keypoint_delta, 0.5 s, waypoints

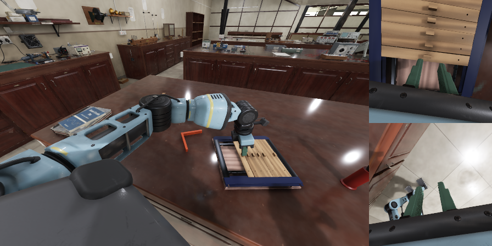R 454 373 -220, 0 100 -1, 53 0 -85, 31. L 268 448 365, 26 97 -2, -9 0 -100, 31. Base. Head 38 39. Camera 529, 0 62 78, 100 0 0

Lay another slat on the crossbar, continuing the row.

R500500500 L500500499500500501500500501 B484569446 E499500
